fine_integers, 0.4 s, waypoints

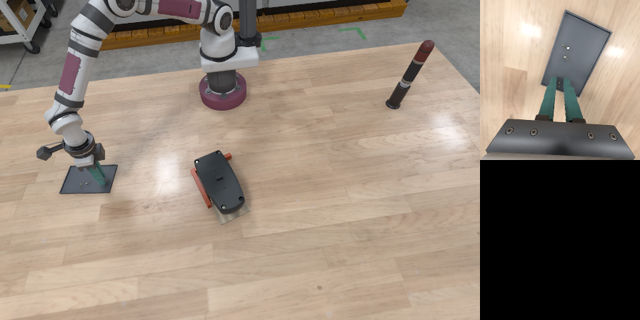R 314 -391 27, 1 -12 -99, -99 -14 1, 14. Camera 769 -24 697, -56 5 -83, 14 99 -3
31431,-39104,2654,23050,-20086,1313,1398

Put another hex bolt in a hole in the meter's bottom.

31431,-39104,1654,23048,-20085,1334,1398
